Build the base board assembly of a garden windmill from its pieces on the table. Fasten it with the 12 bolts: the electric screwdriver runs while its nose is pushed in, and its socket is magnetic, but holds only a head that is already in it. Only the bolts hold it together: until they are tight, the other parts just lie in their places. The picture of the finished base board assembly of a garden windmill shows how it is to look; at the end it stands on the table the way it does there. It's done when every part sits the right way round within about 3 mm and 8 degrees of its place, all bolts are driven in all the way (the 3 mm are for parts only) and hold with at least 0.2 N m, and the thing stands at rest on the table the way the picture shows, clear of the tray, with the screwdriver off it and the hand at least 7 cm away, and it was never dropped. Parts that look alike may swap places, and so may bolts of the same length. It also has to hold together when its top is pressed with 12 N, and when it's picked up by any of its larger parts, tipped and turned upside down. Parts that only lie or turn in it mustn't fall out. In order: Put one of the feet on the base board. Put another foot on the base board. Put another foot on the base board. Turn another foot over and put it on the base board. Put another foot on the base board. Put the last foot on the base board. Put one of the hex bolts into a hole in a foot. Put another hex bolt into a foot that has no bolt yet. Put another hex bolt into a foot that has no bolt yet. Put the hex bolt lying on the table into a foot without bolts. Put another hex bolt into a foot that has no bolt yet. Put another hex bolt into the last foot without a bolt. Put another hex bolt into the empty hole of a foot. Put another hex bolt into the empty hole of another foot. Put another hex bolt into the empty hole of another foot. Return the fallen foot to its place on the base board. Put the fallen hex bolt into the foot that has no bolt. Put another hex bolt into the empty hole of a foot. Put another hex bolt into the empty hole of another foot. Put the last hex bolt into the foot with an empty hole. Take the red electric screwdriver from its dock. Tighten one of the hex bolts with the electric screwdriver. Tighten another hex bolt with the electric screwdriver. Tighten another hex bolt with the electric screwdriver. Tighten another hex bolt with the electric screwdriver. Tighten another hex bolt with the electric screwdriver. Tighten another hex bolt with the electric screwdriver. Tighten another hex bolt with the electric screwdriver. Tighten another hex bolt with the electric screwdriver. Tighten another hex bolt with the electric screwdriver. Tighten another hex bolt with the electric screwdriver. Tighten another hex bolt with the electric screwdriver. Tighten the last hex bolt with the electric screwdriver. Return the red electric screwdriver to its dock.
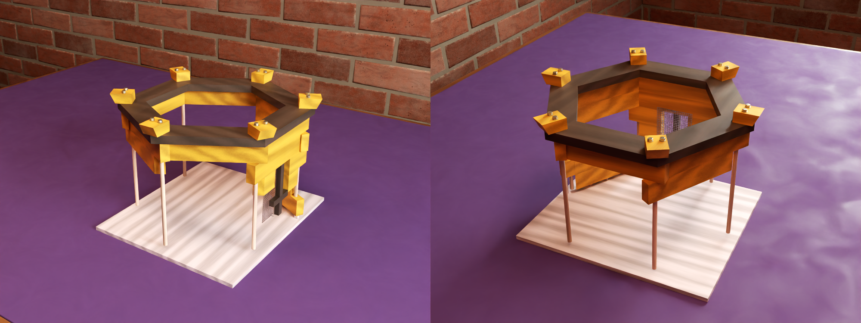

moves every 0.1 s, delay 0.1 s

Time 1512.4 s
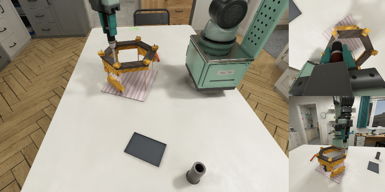C546 R468562395500600500425500566030e539475422

hold
R501505500
hold
hold
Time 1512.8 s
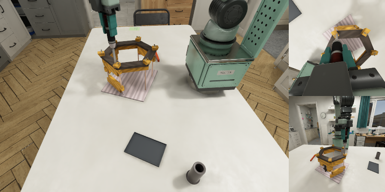C546 R468562395500600500425500566030e539475422

hold
hold
R500505500
hold
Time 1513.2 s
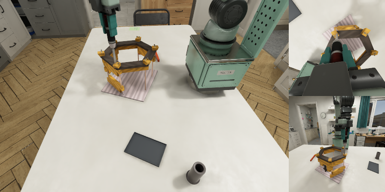C546 R468563395500600500425500566030e539475422

hold
hold
hold
R500505500
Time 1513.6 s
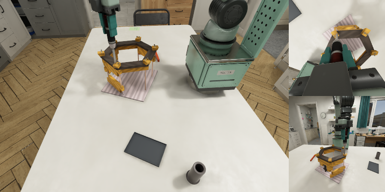C546 R468563395500600500425500566030e539475422

hold
hold
hold
R501505500
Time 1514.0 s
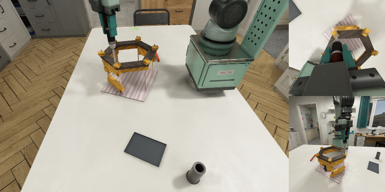C546 R468563395500600500425500566030e539475422

hold
hold
hold
hold
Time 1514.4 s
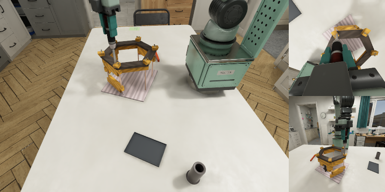C546 R468563395500600500425500566030e539475422

R500505500
hold
hold
hold
